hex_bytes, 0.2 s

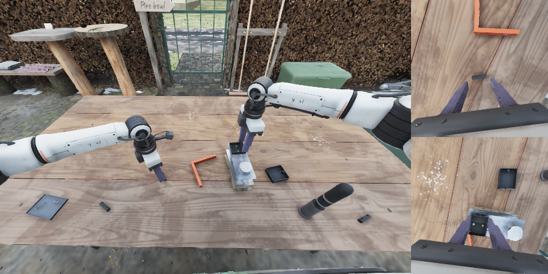R 167 464 401, 0 100 1, 9 1 -100, 48. L -203 542 310, 0 100 0, 53 0 -85, 66. Base. Head -3 46. Camera 594, 0 72 69, 100 0 0

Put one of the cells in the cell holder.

7FF7FC8317F17F6802A988008008008008008007B0800800800800800
